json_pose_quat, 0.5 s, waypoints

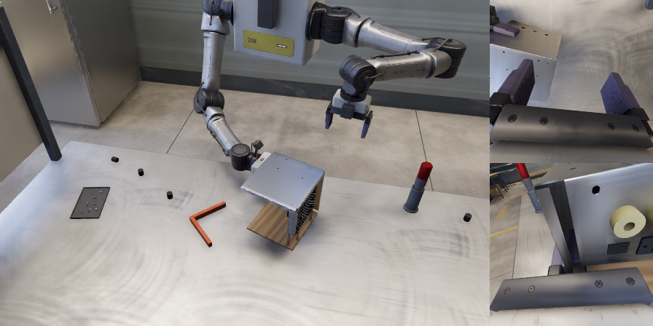R 464 239 107, 9 100 1, 100 -9 0, 1. L 421 401 320, 0 0 -100, 0 100 0, 94. Base. Camera 1382 562 960, -68 -35 -64, -45 89 -1
{"right": {"position": [0.464, 0.239, 0.107], "rotation": [0.477, -0.521, -0.474, -0.525], "gripper": 0.001}, "left": {"position": [0.421, 0.401, 0.320], "rotation": [0.002, 0.002, -1.000, 0.002], "gripper": 0.094}, "base": [0.000, 0.000, 0.000]}

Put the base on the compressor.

{"right": {"position": [0.464, 0.239, 0.106], "rotation": [0.475, -0.524, -0.476, -0.523], "gripper": 0.019}, "left": {"rotation": [0.002, 0.001, -1.000, 0.002]}}
